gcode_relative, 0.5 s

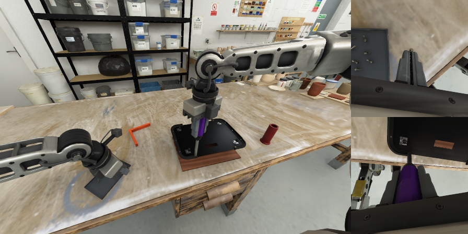R 381 -209 214, 0 0 -100, 26 -96 0, 29. L 420 59 70, 15 -32 -94, -84 -54 5, 2. Base. Head -20 35. Camera 122 -30 485, 77 -28 -57, -34 -94 0

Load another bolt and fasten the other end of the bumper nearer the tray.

T1 G91 G1 X0.0 Y0.0 Z0.0 A0.0 B0.0 C0.0 S0.2
T2 G91 G1 X-3.6 Y-76.1 Z23.1 A-11.0 B-9.2 C-12.3 S0.0
